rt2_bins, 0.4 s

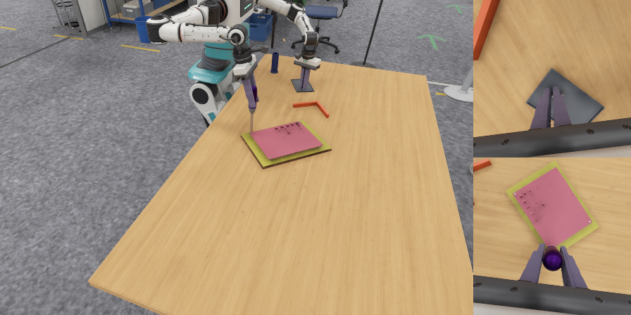R 351 -519 180, 26 0 -97, 0 -100 0, 32. L 474 3 15, 0 0 -100, -94 35 0, 6. Base. Camera 647 -1538 783, -26 72 -64, 94 34 0

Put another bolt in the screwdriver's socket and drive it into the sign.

0 129 128 128 128 128 128 255 128 128 127 128 128 128 213 128 128 128
